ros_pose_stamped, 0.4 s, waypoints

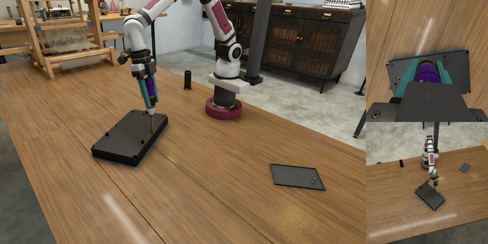R 394 -10 176, -7 21 -98, 95 30 -1, 34. Camera 803 615 538, -57 -64 -52, -75 66 1
pose: {position: {x: 0.3944, y: -0.0100, z: 0.1764}, orientation: {x: -0.589, y: -0.801, z: -0.063, w: 0.091}}
gripper: {position: 0.0344}

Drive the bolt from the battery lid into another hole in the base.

pose: {position: {x: 0.3941, y: -0.0081, z: 0.1741}, orientation: {x: -0.587, y: -0.802, z: -0.065, w: 0.086}}
gripper: {position: 0.0002}
